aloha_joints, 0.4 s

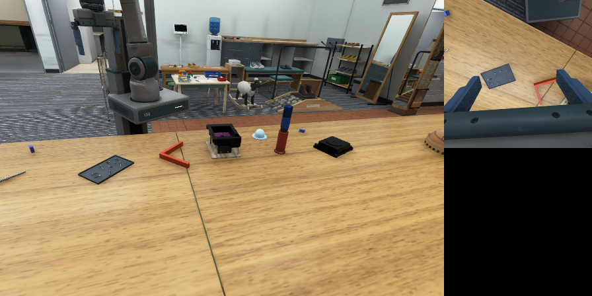R joints -19 -6 -65 106 -6 77 -45, 294 -288 357, 0 0 -100, 0 100 0, 110. Torso joints 455. Base. Camera 1176 -640 458, -58 67 -47, 74 67 6
[-0.332, -0.107, -1.136, 1.851, -0.099, 1.337, -0.779, 1.00, 0.455, 0.000, 0.000, 0.000]

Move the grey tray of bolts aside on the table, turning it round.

[-0.328, -0.086, -1.124, 1.862, -0.109, 1.302, -0.724, 1.00, 0.455, 0.000, 0.000, 0.000]
